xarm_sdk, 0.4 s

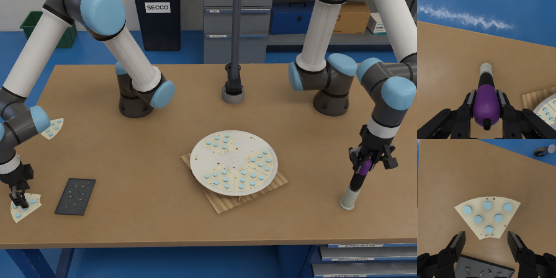R 564 -716 53, -1 0 -100, -96 -27 1, 71. L 581 344 200, -1 0 -100, 17 -98 0, 35. Camera 1305 -138 1034, -71 2 -70, 2 100 0
right.set_servo_cartesian([564.1, -716.4, 53.5, 179.6, 0.3, -74.1])
right.set_gripper_position(703)
left.set_servo_cartesian([580.8, 344.5, 200.5, 179.9, 0.5, 10.1])
left.set_gripper_position(348)

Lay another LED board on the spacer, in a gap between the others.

right.set_servo_cartesian([565.6, -731.4, 42.0, 179.5, -0.3, -69.6])
left.set_servo_cartesian([580.9, 344.4, 199.6, 179.9, 0.6, 10.1])
left.set_gripper_position(250)
